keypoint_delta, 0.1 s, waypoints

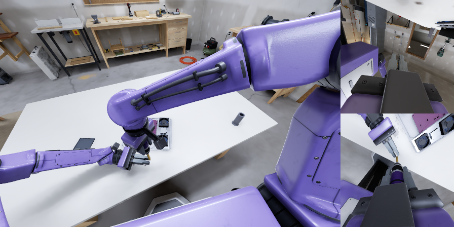R -94 396 183, 0 100 0, 45 0 89, 32. L -108 550 185, 99 1 -11, 11 0 99, 9. Base. Camera 659, 0 75 66, 100 0 0

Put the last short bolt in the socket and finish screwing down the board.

R482513535514499529486499472 L447493505499523506498523497 B500500499
